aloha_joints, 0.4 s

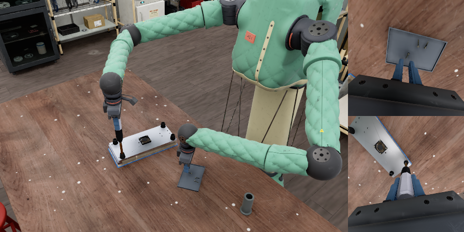R joints 75 34 -78 91 -102 94 88, 854 -133 239, 0 0 -100, 55 83 0, 29. L joints 64 40 -91 110 -116 80 -162, 655 103 34, 0 0 -100, 81 59 0, 15. Torso joints 754. Base. Camera 1261 790 1061, -48 -62 -62, -79 61 0
[1.116, 0.691, -1.594, 1.911, -2.019, 1.399, -2.819, 0.14, 1.313, 0.601, -1.361, 1.582, -1.788, 1.632, 1.538, 0.27, 0.754, 0.000, 0.000, 0.000]

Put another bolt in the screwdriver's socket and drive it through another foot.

[1.116, 0.692, -1.594, 1.913, -2.019, 1.399, -2.818, 0.14, 1.319, 0.602, -1.357, 1.586, -1.784, 1.638, 1.540, 0.17, 0.755, 0.000, 0.000, 0.000]
